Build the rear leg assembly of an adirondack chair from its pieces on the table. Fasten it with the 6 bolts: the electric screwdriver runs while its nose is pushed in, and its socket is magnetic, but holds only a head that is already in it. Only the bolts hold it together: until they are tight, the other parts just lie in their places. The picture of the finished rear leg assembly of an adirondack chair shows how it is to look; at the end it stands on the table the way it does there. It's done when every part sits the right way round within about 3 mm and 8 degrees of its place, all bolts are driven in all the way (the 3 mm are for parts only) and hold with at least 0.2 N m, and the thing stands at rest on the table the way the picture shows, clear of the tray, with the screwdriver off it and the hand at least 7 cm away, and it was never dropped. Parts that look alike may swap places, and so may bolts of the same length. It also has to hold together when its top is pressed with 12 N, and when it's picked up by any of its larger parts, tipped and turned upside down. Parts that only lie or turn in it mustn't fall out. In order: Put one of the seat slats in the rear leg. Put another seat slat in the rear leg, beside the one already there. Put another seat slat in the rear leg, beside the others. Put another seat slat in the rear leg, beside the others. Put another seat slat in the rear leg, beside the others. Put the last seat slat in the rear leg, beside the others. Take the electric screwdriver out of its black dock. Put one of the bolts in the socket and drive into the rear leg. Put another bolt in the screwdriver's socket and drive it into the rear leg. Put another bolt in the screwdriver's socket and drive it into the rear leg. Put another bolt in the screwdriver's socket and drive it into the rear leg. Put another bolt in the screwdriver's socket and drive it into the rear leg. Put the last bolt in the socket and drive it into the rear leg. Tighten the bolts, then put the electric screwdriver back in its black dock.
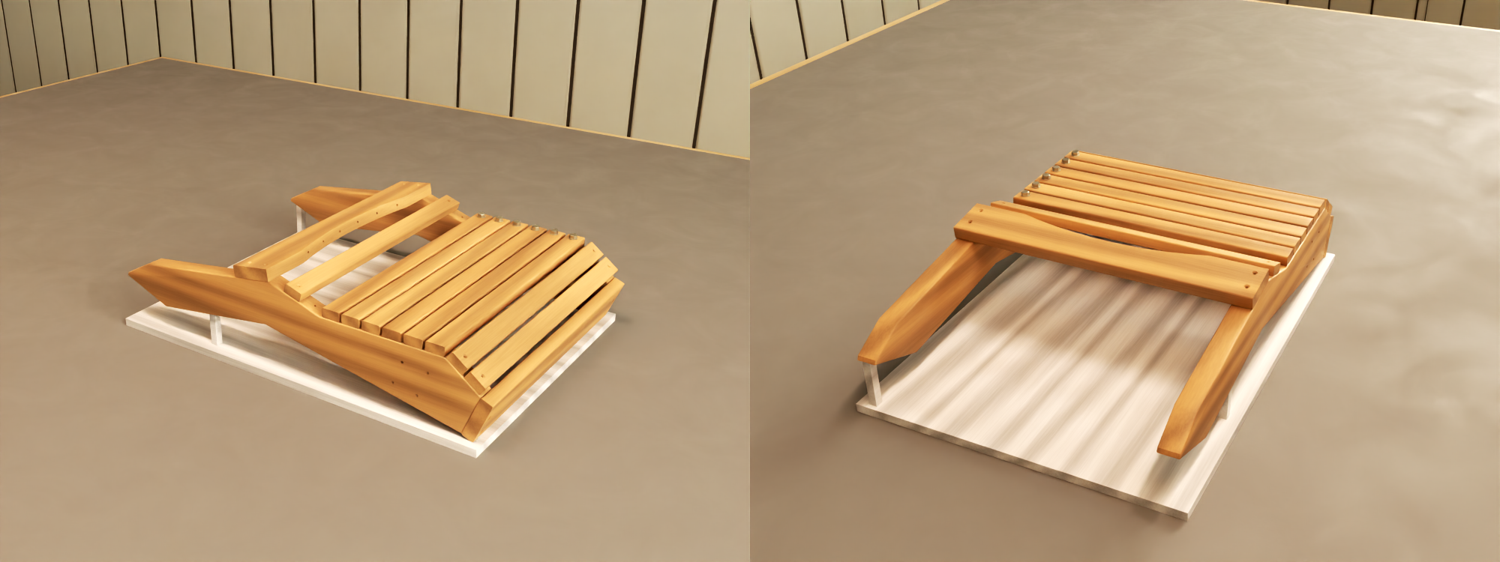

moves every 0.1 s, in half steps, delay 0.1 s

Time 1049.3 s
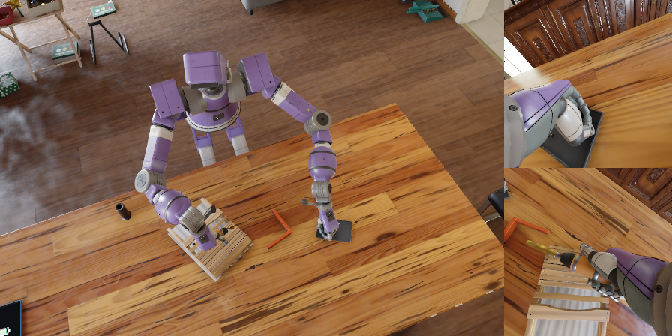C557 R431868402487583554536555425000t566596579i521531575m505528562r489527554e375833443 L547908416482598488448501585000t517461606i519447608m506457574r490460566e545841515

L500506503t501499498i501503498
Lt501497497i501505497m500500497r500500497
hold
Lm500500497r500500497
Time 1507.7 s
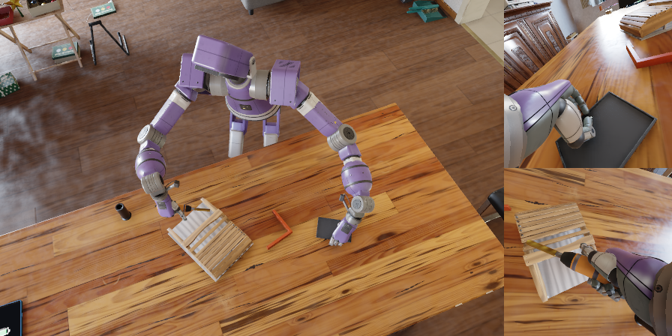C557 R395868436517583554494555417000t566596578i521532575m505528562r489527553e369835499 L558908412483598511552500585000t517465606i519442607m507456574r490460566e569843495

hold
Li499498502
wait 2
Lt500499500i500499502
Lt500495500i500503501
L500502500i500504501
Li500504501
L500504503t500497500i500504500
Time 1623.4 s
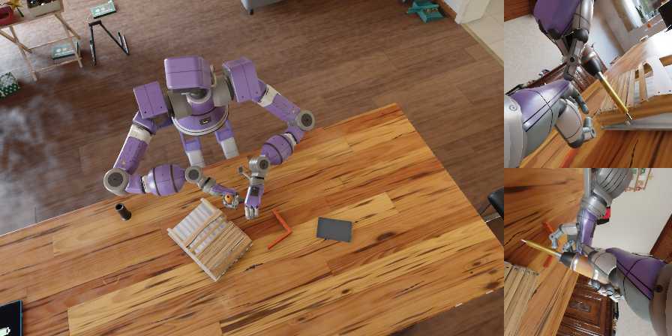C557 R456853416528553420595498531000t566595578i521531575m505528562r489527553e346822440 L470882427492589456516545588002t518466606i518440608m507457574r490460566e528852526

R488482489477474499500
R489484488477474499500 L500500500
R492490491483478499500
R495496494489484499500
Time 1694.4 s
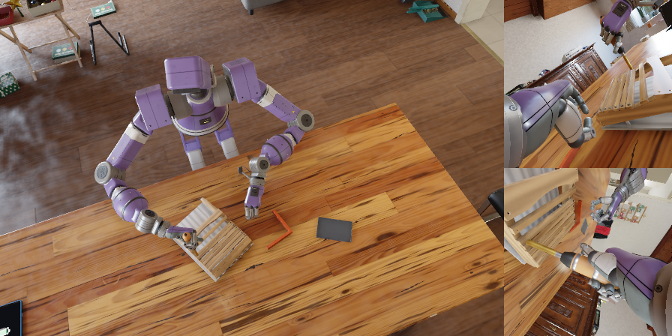C557 R421857378546536419586506551000t566596578i521532575m505528562r489528552e332841459 L470882427492589455516545588002t518466606i518440608m507457574r490460566e528852526

Re532554515
Re537556515
Re537548515
R500500500
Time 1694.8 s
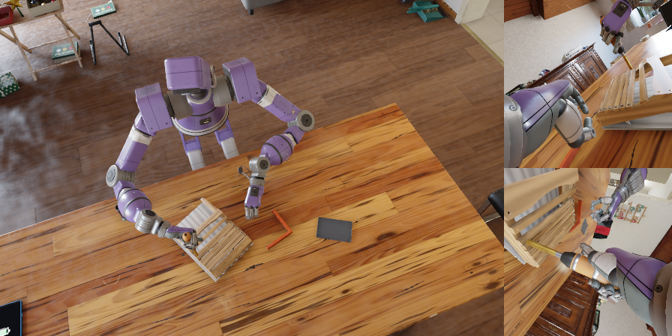C557 R421857378546536419586506551000t566596578i521532575m505528562r489528552e337849461 L470882427492589455516545588002t518466606i518440608m507457574r490460566e528852526

hold
hold
hold
hold
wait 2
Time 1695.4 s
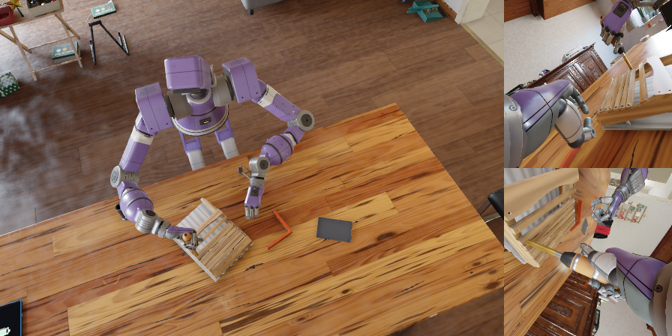C557 R421857378545536419586506551000t566596578i521532575m505528562r489528552e340852462 L470882427492589455516545588002t518466606i518440608m507457574r490460566e528852526

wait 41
R499498501
R496498504
R493498507
hold
R497500503
hold
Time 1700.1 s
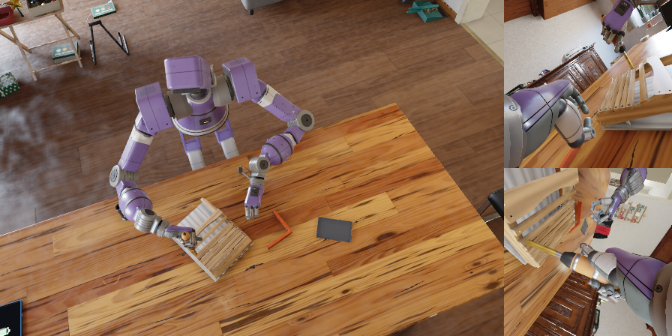C557 R420857379545536419586506551000t566596578i521532575m505528562r489528552e339852463 L470882427492589455516545588002t518466606i518440608m507457574r490460566e528852526

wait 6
R499500501
R499502501
R499504501
R500504500
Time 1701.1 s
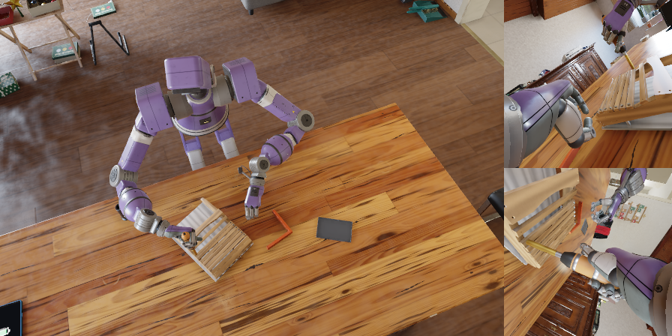C557 R419857379545536419586506551000t566596578i521532575m505528562r489528552e338852463 L470882427492589455516545588002t518466606i518440608m507457574r490460566e528852526

R500504500
hold
R499502501
R499504501
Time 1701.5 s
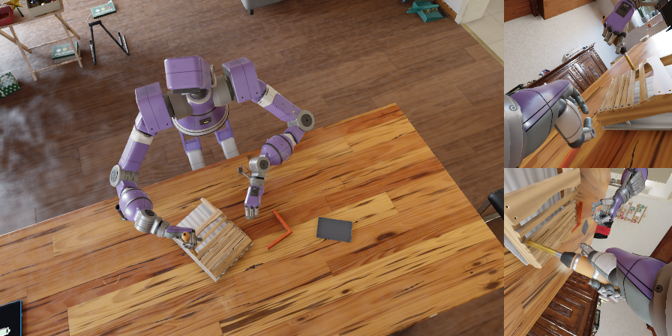C557 R419858379545536419586506551000t566596578i521532575m505528562r489528552e339853463 L470882427492589455516545588002t518466606i518440608m507457574r490460566e528852526

R500498500
hold
hold
hold
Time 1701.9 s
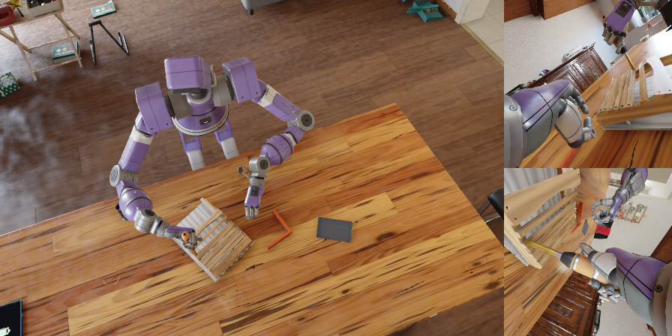C557 R419858379545537419586506551000t566596578i521532575m505528562r489528552e339853463 L470882427492589455516545588002t518466606i518440608m507457574r490460566e528852526

hold
hold
hold
hold
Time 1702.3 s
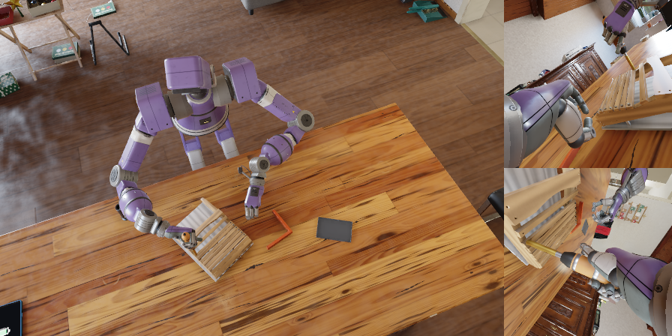C557 R419858379545537419586506551000t566596578i521532575m505528562r489528552e339853463 L470882427492589455516545588002t518466606i518440608m507457574r490460566e528852526

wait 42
R501500501
R503500500
R504500499
R503498497
R503498497
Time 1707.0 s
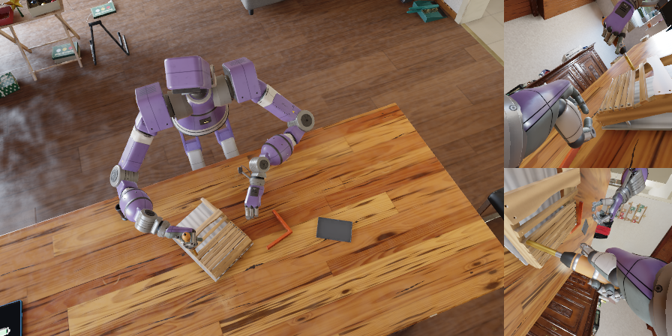C557 R420858378545536419586506551000t566596578i521532575m505528562r489528552e339853463 L470882427492589455516545588002t518466606i518440608m507457574r490460566e528852526

R503498497
R503500497
hold
hold
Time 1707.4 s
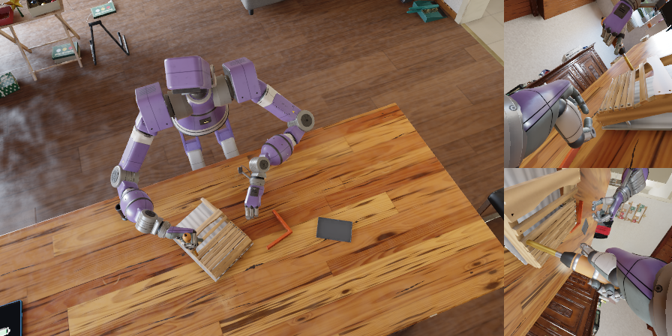C557 R421858378545536419586506551000t566596578i521532575m505528562r489528552e340853462 L470882427492589455516545588002t518466606i518440608m507457574r490460566e528852526

hold
hold
hold
hold
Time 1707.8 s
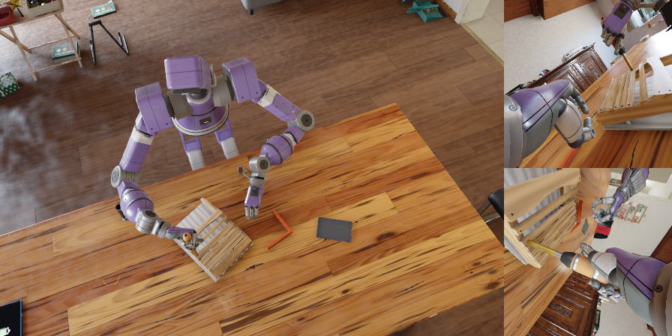C557 R421858378545537419586506551000t566596578i521532575m505528562r489528552e340853462 L470882427492589455516545588002t518466606i518440608m507457574r490460566e528852526

hold
hold
hold
hold
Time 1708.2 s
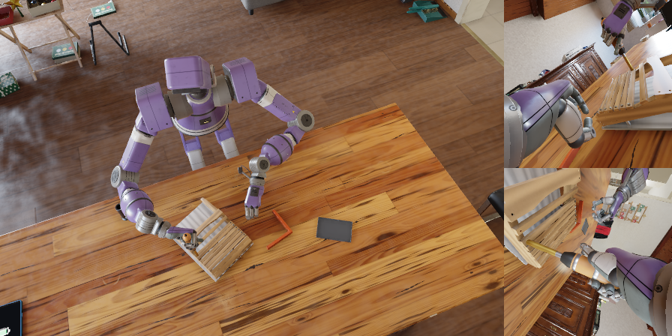C557 R421858378545537419586506551000t566596578i521532575m505528562r489528552e340853462 L470882427492589455516545588002t518466606i518440608m507457574r490460566e528852526

hold
hold
hold
hold
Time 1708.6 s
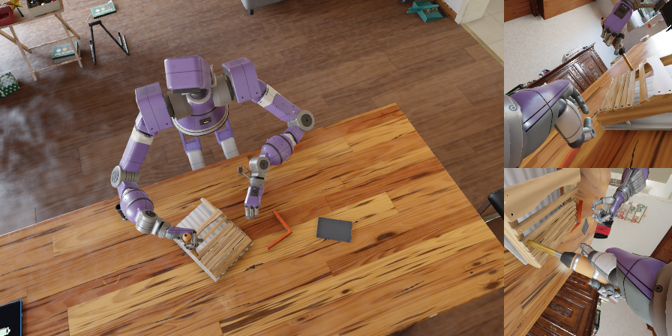C557 R421858378545537419586506551000t566596578i521532575m505528562r489528552e340853462 L470882427492589455516545588002t518466606i518440608m507457574r490460566e528852526

hold
hold
hold
hold
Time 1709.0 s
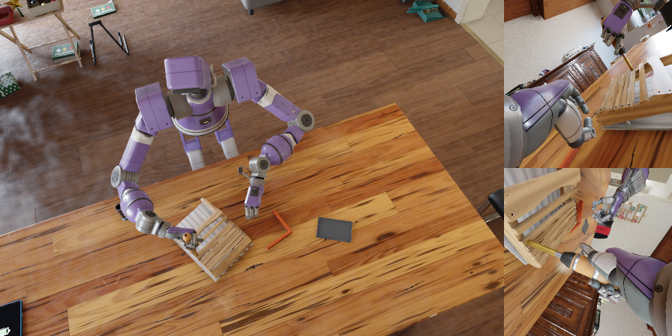C557 R421858378545537419586506551000t566596578i521532575m505528562r489528552e340853462 L470882427492589455516545588002t518466606i518440608m507457574r490460566e528852526

hold
hold
hold
hold
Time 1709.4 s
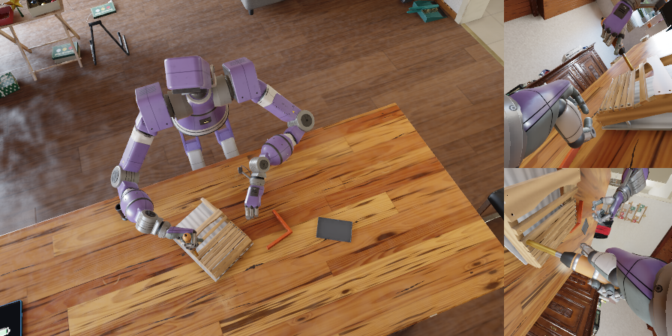C557 R421858378545537419586506551000t566596578i521532575m505528562r489528552e340853462 L470882427492589455516545588002t518466606i518440608m507457574r490460566e528852526

hold
hold
hold
hold
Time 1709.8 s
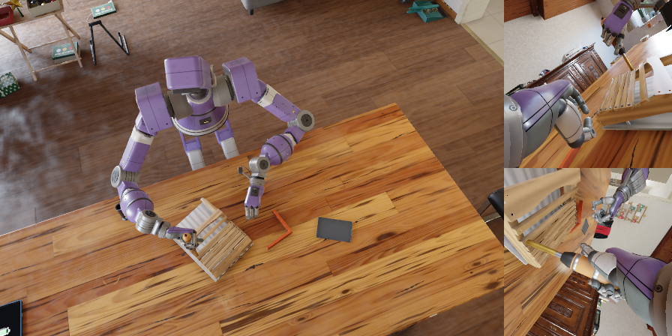C557 R421858378545537419586506551000t566596578i521532575m505528562r489528552e340853462 L470882427492589455516545588002t518466606i518440608m507457574r490460566e528852526

hold
hold
hold
hold
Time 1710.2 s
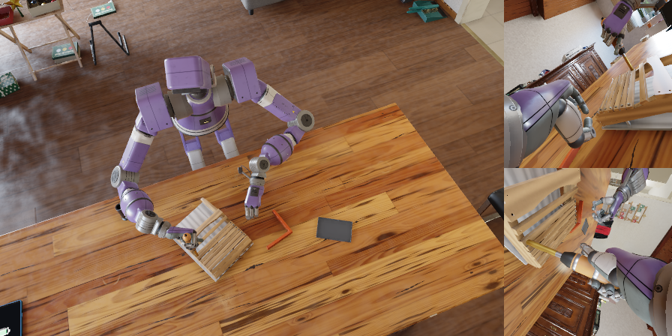C557 R421858378545537419586506551000t566596578i521532575m505528562r489528552e340853462 L470882427492589455516545588002t518466606i518440608m507457574r490460566e528852526

hold
hold
hold
hold
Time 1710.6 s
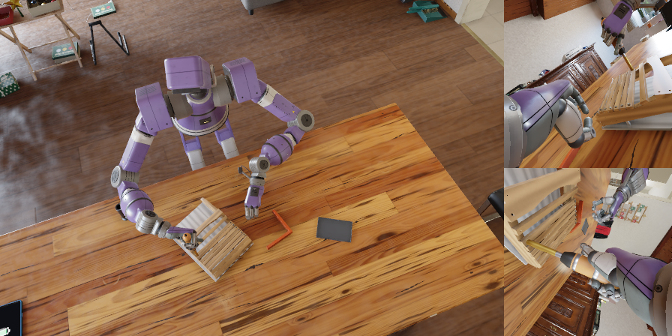C557 R421858378545537419586506551000t566596578i521532575m505528562r489528552e340853462 L470882427492589455516545588002t518466606i518440608m507457574r490460566e528852526

hold
hold
hold
hold
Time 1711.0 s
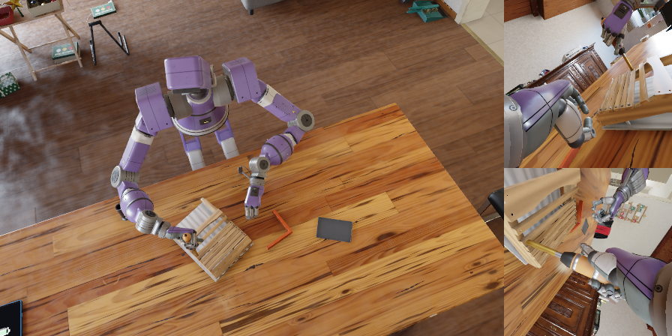C557 R421858378545537419586506551000t566596578i521532575m505528562r489528552e340853462 L470882427492589455516545588002t518466606i518440608m507457574r490460566e528852526

hold
hold
hold
hold
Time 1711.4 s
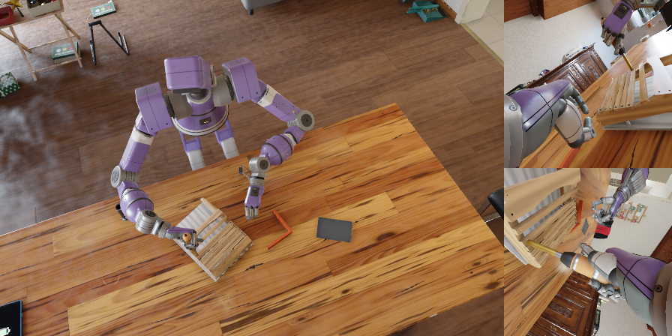C557 R421858378545537419586506551000t566596578i521532575m505528562r489528552e340853462 L470882427492589455516545588002t518466606i518440608m507457574r490460566e528852526

hold
hold
hold
hold
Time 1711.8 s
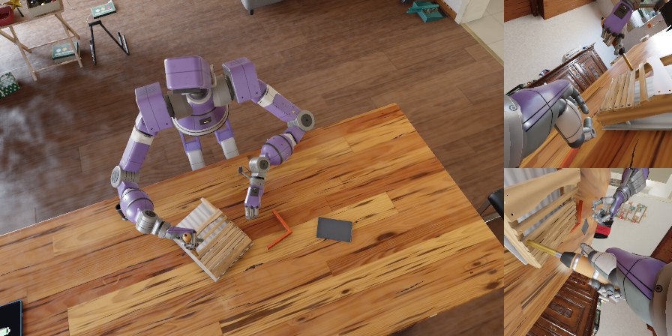C557 R421858378545537419586506551000t566596578i521532575m505528562r489528552e340853462 L470882427492589455516545588002t518466606i518440608m507457574r490460566e528852526

hold
hold
hold
hold
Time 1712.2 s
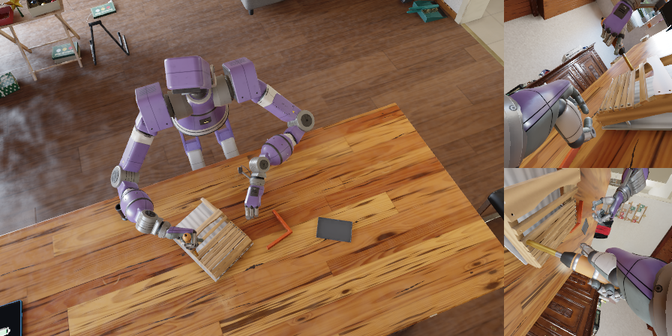C557 R421858378545537419586506551000t566596578i521532575m505528562r489528552e340853462 L470882427492589455516545588002t518466606i518440608m507457574r490460566e528852526

hold
hold
hold
hold
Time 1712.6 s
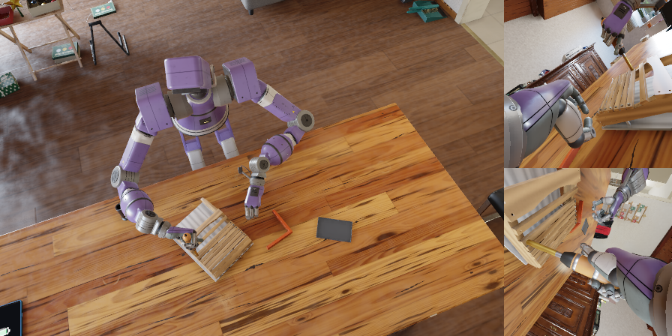C557 R421858378545537419586506551000t566596578i521532575m505528562r489528552e340853462 L470882427492589455516545588002t518466606i518440608m507457574r490460566e528852526

hold
hold
hold
hold
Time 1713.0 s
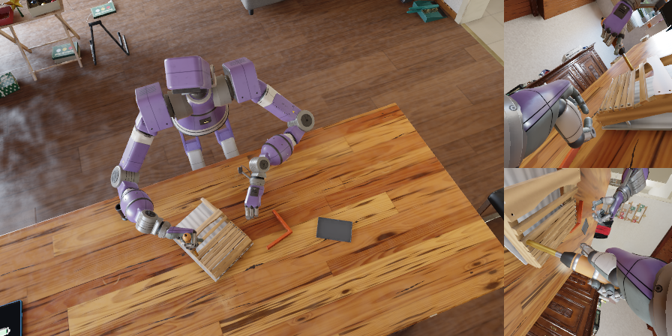C557 R421858378545537419586506551000t566596578i521532575m505528562r489528552e340853462 L470882427492589455516545588002t518466606i518440608m507457574r490460566e528852526

hold
hold
R500498500
R501498499
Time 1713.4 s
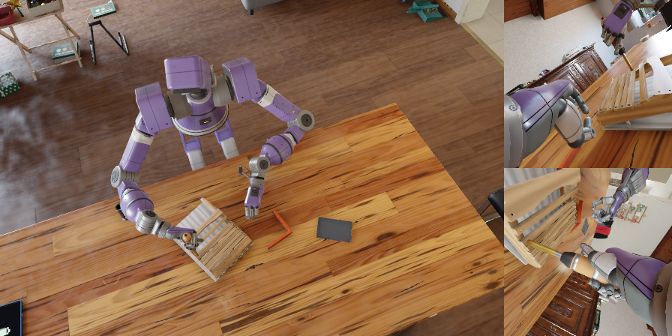C557 R421858378545537419586506551000t566596578i521532575m505528562r489528552e340853462 L470882427492589455516545588002t518466606i518440608m507457574r490460566e528852526

hold
R501498499
R501498499
hold
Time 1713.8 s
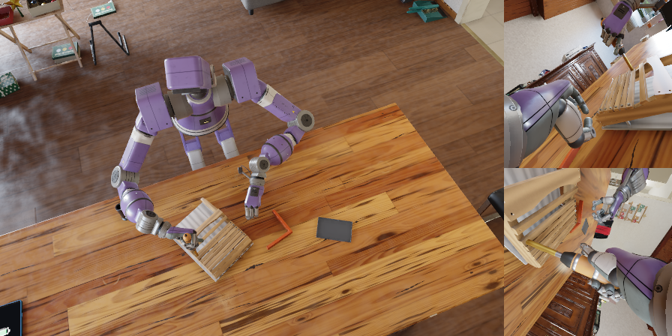C557 R421858377545537419586506551000t566596578i521532575m505528562r489528552e340853462 L470882427492589455516545588002t518466606i518440608m507457574r490460566e528852526

hold
hold
hold
hold
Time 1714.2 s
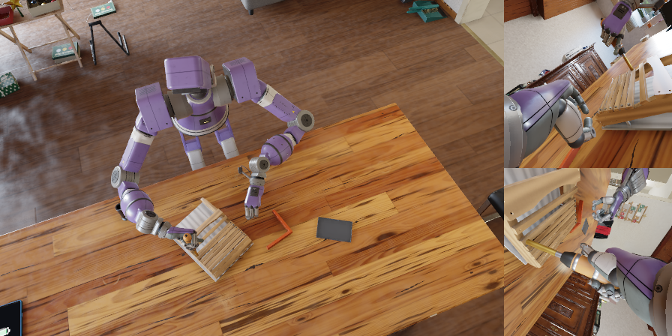C557 R421858377545537419586506551000t566596578i521532575m505528562r489528552e340853462 L470882427492589455516545588002t518466606i518440608m507457574r490460566e528852526

hold
hold
hold
hold
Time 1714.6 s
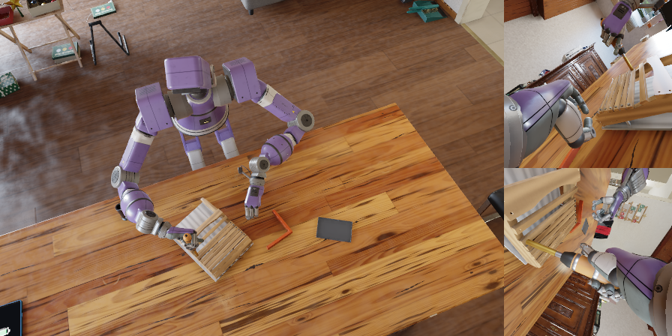C557 R421858377545537419586506551000t566596578i521532575m505528562r489528552e340853462 L470882427492589455516545588002t518466606i518440608m507457574r490460566e528852526

hold
hold
hold
hold
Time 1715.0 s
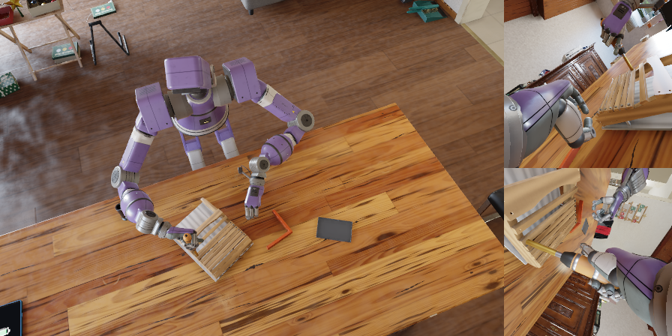C557 R421858377545537419586506551000t566596578i521532575m505528562r489528552e340853462 L470882427492589455516545588002t518466606i518440608m507457574r490460566e528852526

hold
hold
hold
hold
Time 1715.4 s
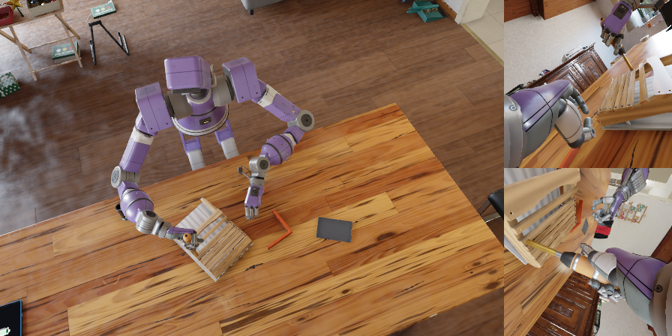C557 R421858377545537419586506551000t566596578i521532575m505528562r489528552e340853462 L470882427492589455516545588002t518466606i518440608m507457574r490460566e528852526

hold
hold
hold
hold
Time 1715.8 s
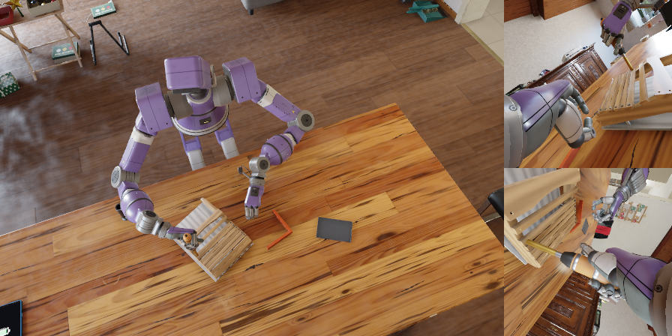C557 R421858377545537419586506551000t566596578i521532575m505528562r489528552e340853462 L470882427492589455516545588002t518466606i518440608m507457574r490460566e528852526

hold
hold
hold
hold
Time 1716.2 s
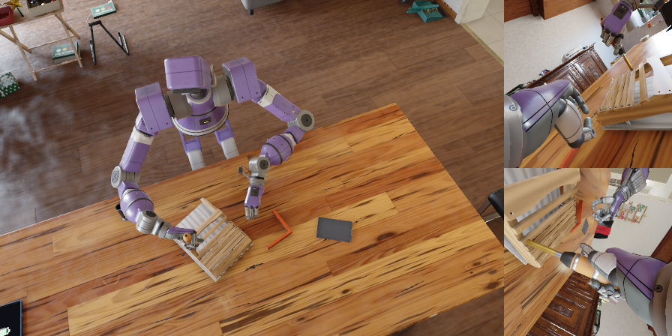C557 R421858377545537419586506551000t566596578i521532575m505528562r489528552e340853462 L470882427492589455516545588002t518466606i518440608m507457574r490460566e528852526

hold
hold
hold
hold
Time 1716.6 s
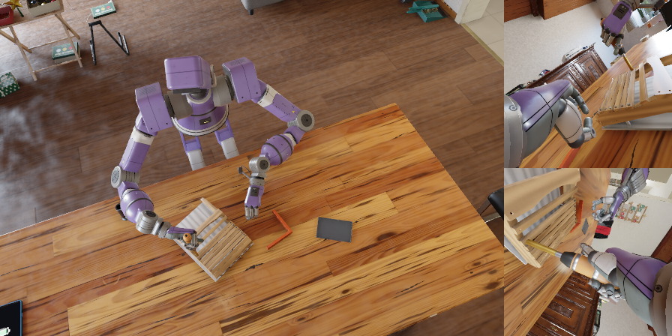C557 R421858377545537419586506551000t566596578i521532575m505528562r489528552e340853462 L470882427492589455516545588002t518466606i518440608m507457574r490460566e528852526

hold
hold
hold
hold
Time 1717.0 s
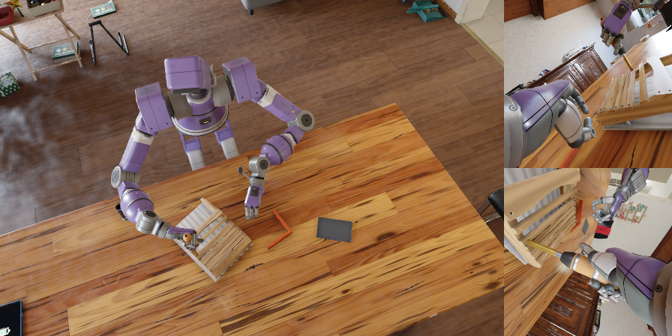C557 R421858377545537419586506551000t566596578i521532575m505528562r489528552e340853462 L470882427492589455516545588002t518466606i518440608m507457574r490460566e528852526

hold
hold
hold
hold
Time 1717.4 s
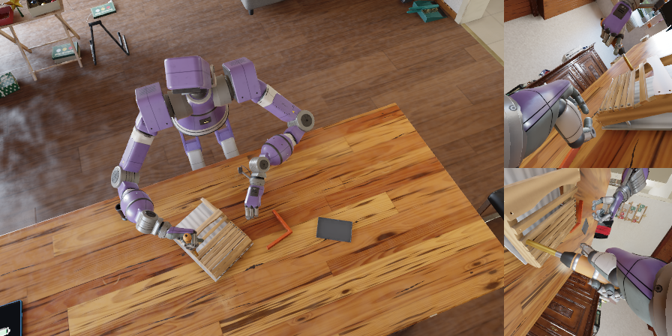C557 R421858377545537419586506551000t566596578i521532575m505528562r489528552e340853462 L470882427492589455516545588002t518466606i518440608m507457574r490460566e528852526

hold
hold
hold
hold
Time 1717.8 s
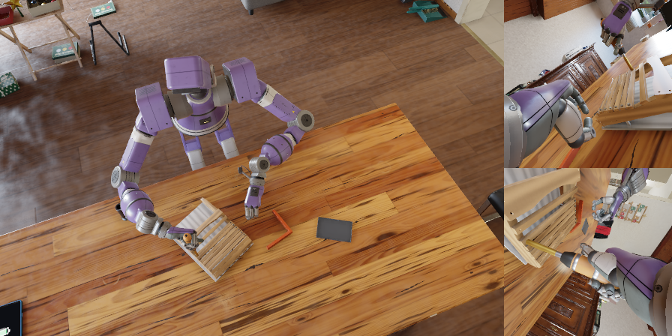C557 R421858377545537419586506551000t566596578i521532575m505528562r489528552e340853462 L470882427492589455516545588002t518466606i518440608m507457574r490460566e528852526

hold
hold
hold
hold
